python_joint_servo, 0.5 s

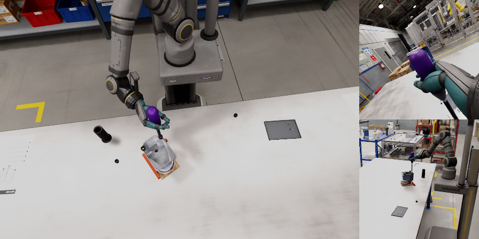R joints 57 25 16 121 86 72 -62, 456 -71 303, 21 95 -22, 98 -21 0, 0, tips 13 43 102, 17 66 106, 3 44 104. Torso joints 582. Base. Camera 754 -33 870, -46 0 -89, 9 100 -4
arm.servo_j([1.003, 0.441, 0.286, 2.111, 1.509, 1.260, -1.089])
arm.gripper.move(0.000)
arm.move_thumb(0.013, 0.043, 0.102)
arm.move_index(0.017, 0.066, 0.106)
arm.move_middle(0.003, 0.044, 0.104)
torso.move(0.582)
base.move(0.000, 0.000, 0.000)

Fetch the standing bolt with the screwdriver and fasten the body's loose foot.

arm.servo_j([1.017, 0.466, 0.272, 2.133, 1.502, 1.273, -1.146])
arm.move_thumb(0.013, 0.049, 0.099)
arm.move_index(0.018, 0.065, 0.106)
arm.move_middle(0.004, 0.042, 0.103)
